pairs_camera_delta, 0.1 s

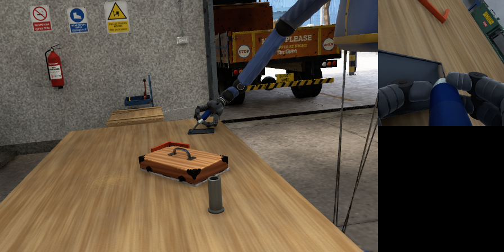R 67 -24 1897, -65 61 -46, -75 -63 23, 16, tips 0 -20 157, 15 15 159, -15 22 159. Base. Camera 1222, -8 -97 -23

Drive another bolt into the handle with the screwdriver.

position x=+0 y=-1 z=-1 rotation rx=-6.9 ry=+7.5 rz=-5.5 grip=-15 thumb thumb_x=+0 thumb_y=+12 thumb_z=-7 index index_x=+0 index_y=-4 index_z=-1 middle middle_x=+0 middle_y=-18 middle_z=-10 | base forward=+0 left=+0 turn_left=+0.0
